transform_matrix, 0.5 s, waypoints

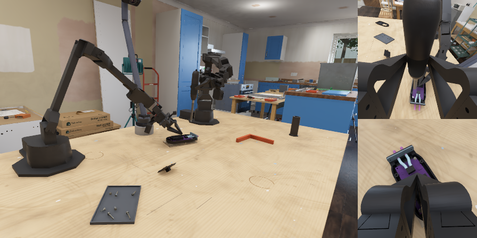R 230 25 49, 54 48 -69, 65 -76 -1, 0. L 287 46 266, -29 -88 -38, -96 27 11, 32. Camera 836 -689 337, -64 74 -23, 75 66 4
right matrix: 0.526 0.653 0.544 0.230 0.448 -0.757 0.476 0.025 0.723 -0.006 -0.691 0.049; gripper: 0.000
left matrix: -0.010 -0.956 -0.292 0.287 -0.394 0.273 -0.878 0.046 0.919 0.106 -0.380 0.266; gripper: 0.032

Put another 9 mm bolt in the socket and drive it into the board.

right matrix: 0.522 0.657 0.543 0.230 0.453 -0.753 0.477 0.025 0.723 -0.003 -0.691 0.047
left matrix: 0.024 -0.980 -0.196 0.249 -0.469 0.162 -0.868 0.062 0.883 0.113 -0.455 0.207; gripper: 0.027
